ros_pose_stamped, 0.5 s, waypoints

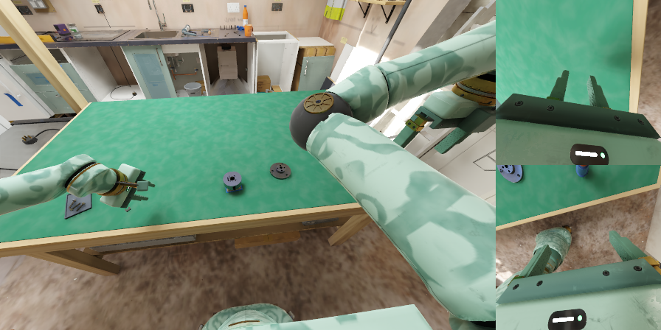R 395 -412 307, 0 0 -100, 0 -100 0, 110. L 509 294 83, 39 -13 -91, -81 43 -41, 36. Base. Camera 168 -9 553, 67 -7 -74, -11 -99 0
right_pose: {position: {x: 0.3950, y: -0.4124, z: 0.3066}, orientation: {x: -1.000, y: -0.001, z: -0.002, w: 0.000}}
right_gripper: {position: 0.1100}
left_pose: {position: {x: 0.5085, y: 0.2936, z: 0.0834}, orientation: {x: -0.510, y: 0.834, z: -0.159, w: 0.137}}
left_gripper: {position: 0.0359}
base: {forward: 0.0000, left: 0.0000, turn_left: 0.000}

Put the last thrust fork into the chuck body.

right_pose: {position: {x: 0.3950, y: -0.4123, z: 0.3066}, orientation: {x: -1.000, y: -0.001, z: -0.002, w: 0.000}}
left_pose: {position: {x: 0.4864, y: 0.3770, z: 0.0469}, orientation: {x: -0.385, y: 0.923, z: -0.005, w: 0.009}}
base: {forward: 0.0001, left: -0.0001, turn_left: 0.000}
